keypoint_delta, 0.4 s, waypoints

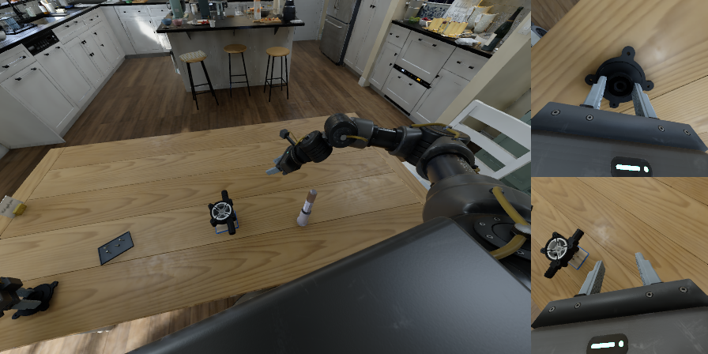R 30 515 465, -59 75 30, 46 0 89, 55. L -767 700 50, 0 100 0, -84 0 54, 46. Base. Camera 1487, 0 78 62, 100 0 0

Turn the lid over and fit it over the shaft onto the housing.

R458488478494505415529535506 L510463502521501501503497510 B500500500
